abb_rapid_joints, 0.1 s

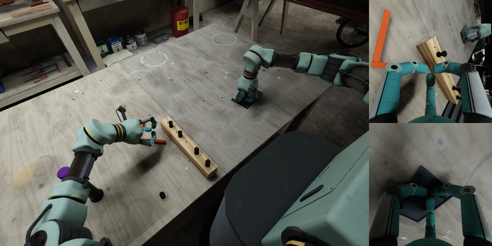R joints 55 51 -62 88 -146 107 160, 505 -361 11, 0 -1 -100, 95 31 0, 14, tips 0 -15 132, 13 7 133, -13 7 133. L joints 63 40 -72 80 -85 65 -79, 573 108 94, 9 -76 -64, 8 -64 77, 12, tips 0 14 133, 12 -7 132, -12 -7 132. Torso joints 340. Base. Camera 151 245 661, 51 -35 -78, -61 -79 -5
T_ROB_R: MoveAbsJ [54.5,51.1,-62.5,88.3,-145.7,106.8,160.2], vmax, fine, tool0;
T_ROB_R: g_MoveTo 14.0;
T_ROB_R: Set_thumb [0.0,-15.2,132.4];
T_ROB_R: Set_index [13.0,7.3,132.9];
T_ROB_R: Set_middle [-13.1,7.3,132.8];
T_ROB_L: MoveAbsJ [63.0,40.3,-72.0,79.6,-85.1,64.6,-79.2], vmax, fine, tool0;
T_ROB_L: g_MoveTo 11.9;
T_ROB_L: Set_thumb [0.0,14.0,132.6];
T_ROB_L: Set_index [12.1,-6.9,132.1];
T_ROB_L: Set_middle [-12.2,-6.6,132.1];
Set_torso [340.0];
Set_base [0.0,0.0,0.0];

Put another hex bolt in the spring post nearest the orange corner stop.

T_ROB_R: MoveAbsJ [53.4,50.6,-61.8,88.0,-146.2,106.3,162.9], vmax, fine, tool0;
T_ROB_R: g_MoveTo 13.6;
T_ROB_R: Set_thumb [0.0,-14.6,132.4];
T_ROB_R: Set_index [13.1,7.3,132.9];
T_ROB_R: Set_middle [-13.2,7.3,132.7];
T_ROB_L: MoveAbsJ [63.0,40.3,-72.1,79.7,-85.2,64.5,-79.1], vmax, fine, tool0;
T_ROB_L: Set_thumb [0.0,13.6,132.2];
T_ROB_L: Set_index [12.3,-7.0,132.3];
T_ROB_L: Set_middle [-12.4,-6.8,132.3];
